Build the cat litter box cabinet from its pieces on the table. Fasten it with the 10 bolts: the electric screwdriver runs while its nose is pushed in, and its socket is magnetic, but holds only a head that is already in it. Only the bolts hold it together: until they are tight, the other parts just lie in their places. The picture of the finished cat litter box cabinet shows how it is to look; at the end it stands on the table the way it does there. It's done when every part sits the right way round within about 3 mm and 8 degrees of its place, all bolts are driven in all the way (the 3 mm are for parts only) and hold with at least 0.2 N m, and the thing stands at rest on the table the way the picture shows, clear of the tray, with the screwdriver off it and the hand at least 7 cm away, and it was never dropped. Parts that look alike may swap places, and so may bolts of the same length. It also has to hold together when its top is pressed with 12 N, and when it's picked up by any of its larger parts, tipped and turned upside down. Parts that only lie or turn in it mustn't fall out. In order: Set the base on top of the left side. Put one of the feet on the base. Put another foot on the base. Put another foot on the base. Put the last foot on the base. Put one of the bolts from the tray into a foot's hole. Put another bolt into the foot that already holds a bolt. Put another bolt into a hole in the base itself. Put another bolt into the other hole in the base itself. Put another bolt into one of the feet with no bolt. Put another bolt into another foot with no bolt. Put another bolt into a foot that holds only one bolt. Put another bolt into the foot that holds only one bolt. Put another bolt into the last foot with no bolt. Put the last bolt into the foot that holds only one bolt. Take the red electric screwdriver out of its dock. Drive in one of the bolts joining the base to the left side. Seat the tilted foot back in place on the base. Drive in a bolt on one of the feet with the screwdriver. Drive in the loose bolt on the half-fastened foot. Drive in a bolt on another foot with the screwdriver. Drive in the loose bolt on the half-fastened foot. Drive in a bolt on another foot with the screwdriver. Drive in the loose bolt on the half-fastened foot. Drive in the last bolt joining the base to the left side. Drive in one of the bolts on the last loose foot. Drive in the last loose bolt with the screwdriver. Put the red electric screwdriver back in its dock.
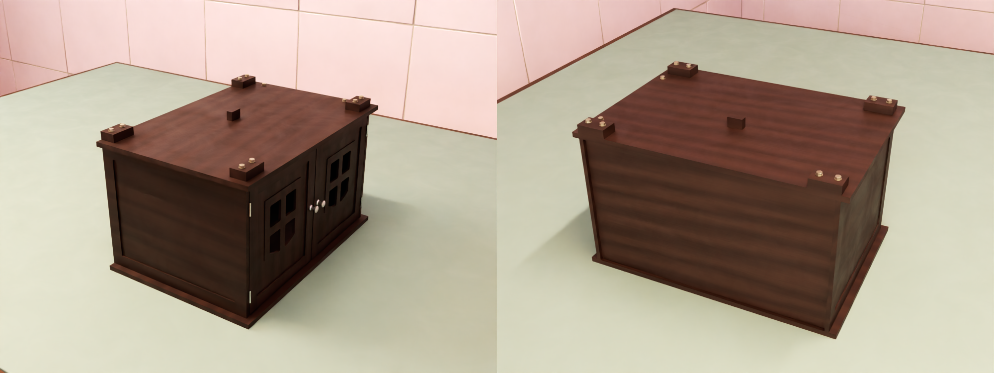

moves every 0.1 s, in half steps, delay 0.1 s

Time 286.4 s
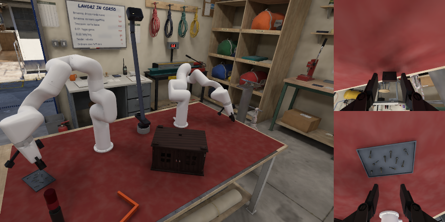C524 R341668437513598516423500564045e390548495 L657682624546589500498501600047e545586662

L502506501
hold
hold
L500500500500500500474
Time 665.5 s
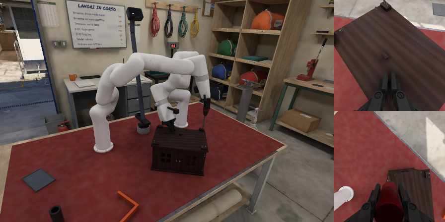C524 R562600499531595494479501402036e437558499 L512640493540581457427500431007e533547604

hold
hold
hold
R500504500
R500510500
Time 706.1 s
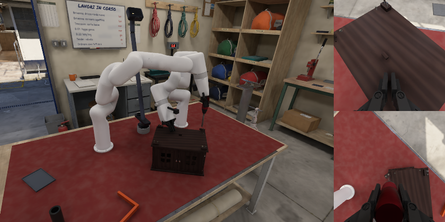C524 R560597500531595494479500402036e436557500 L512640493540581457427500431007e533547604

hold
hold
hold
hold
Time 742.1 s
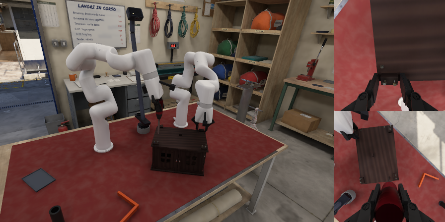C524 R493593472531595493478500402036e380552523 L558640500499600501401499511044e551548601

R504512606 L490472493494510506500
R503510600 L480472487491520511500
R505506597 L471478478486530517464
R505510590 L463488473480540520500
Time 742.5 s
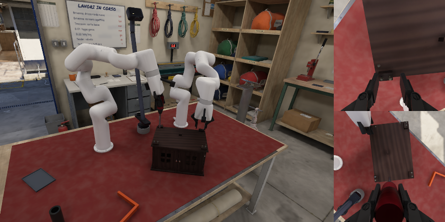C524 R494596493531595493478500402036e374555528 L555635497491599495403493524044e553549604

R504512582 L456494469473546523500
R502508559 L450496467470548523500e541512510
R500506536 L450496467466548523500
R501500517 L450498467462548521500
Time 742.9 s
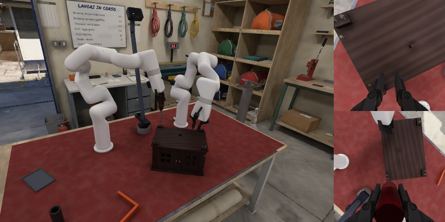C524 R494598506531595493478500402036e372556529 L545634490472594481419487557013e560551605

L452500468462544518500
L457504471464540515500
L465508477470532513500
L475514483477524509500
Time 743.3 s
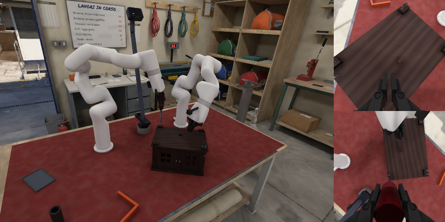C524 R494598506531595494479500402036e372556529 L536634485455584470440496580007e570555604

L485516490484514506500
L491518496
L498518499
L500512500
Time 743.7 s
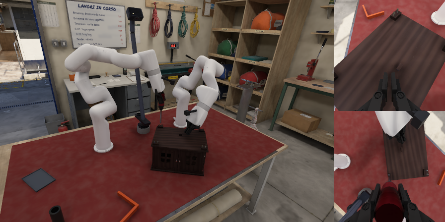C524 R494598506531595494479500402036e372556529 L534638483451581467445500583007e573557603

L500508500
hold
L500500500
hold
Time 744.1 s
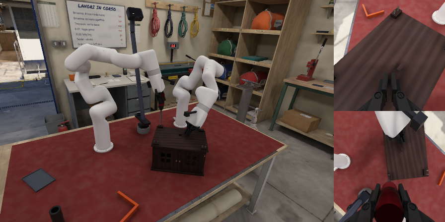C524 R494598506531595494479500402036e372556529 L534639483451581467445500583007e573557602

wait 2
L500502500
L500508500
L500516500
L500520500
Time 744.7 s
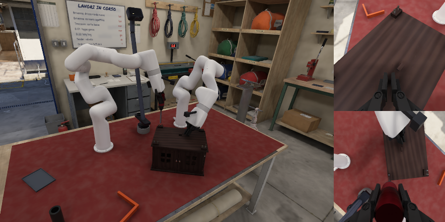C524 R494598506531595494479500402036e372556529 L534640483451581467445501583008e573557602

L499522502
L499526502
hold
hold
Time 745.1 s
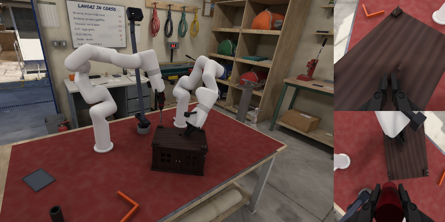C524 R494598506531595494479500402036e372556529 L534640483451580467445500583008e574557602

L499524502
hold
hold
hold
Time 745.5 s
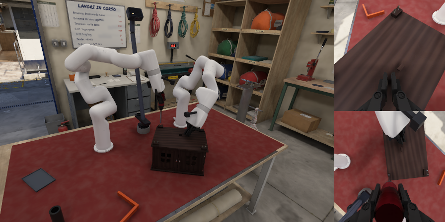C524 R494598506531595494479500402036e372556529 L534640483451580467445500583008e574557602

L499522502
hold
L499524502
hold
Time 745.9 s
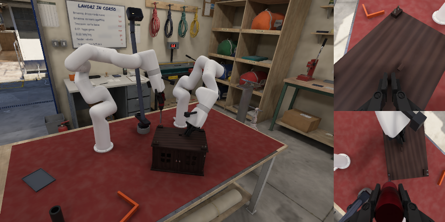C524 R494598506531595494479500402036e372556529 L534640483451580467445500583008e574557602

hold
hold
hold
Le485492490
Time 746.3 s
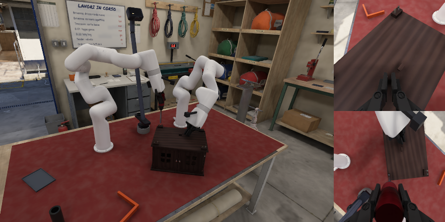C524 R494598506531595494479500402036e372556529 L534640483451580467445500583008e574557602

hold
hold
hold
hold
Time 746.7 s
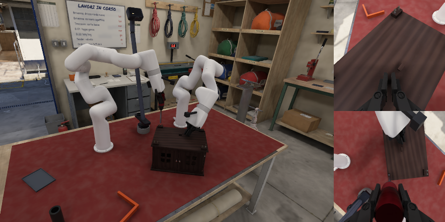C524 R494598506531595494479500402036e372556529 L534640483451580467445500583008e572556601

hold
hold
hold
hold
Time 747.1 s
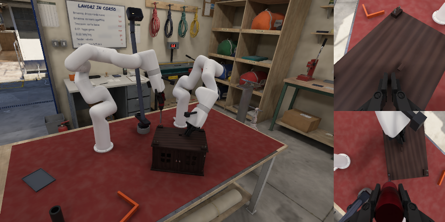C524 R494598506531595494479500402036e372556529 L534640483451580467445500583008e572556601

hold
hold
hold
hold
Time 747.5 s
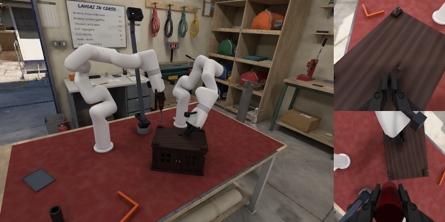C524 R494598506531595494479500402036e372556529 L534640483451580467445500583008e572556601

hold
hold
hold
hold
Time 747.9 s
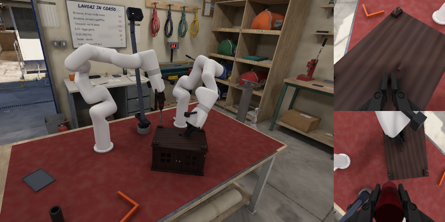C524 R494598506531595494479500402036e372556529 L534640483451580467445500583008e572556601

hold
hold
hold
hold
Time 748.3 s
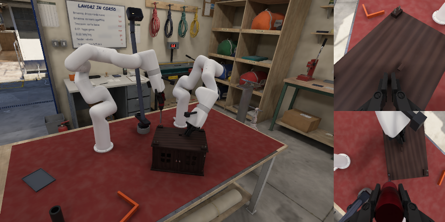C524 R494598506531595494479500402036e372556529 L534640483451580467445500583008e572556601

hold
hold
hold
hold
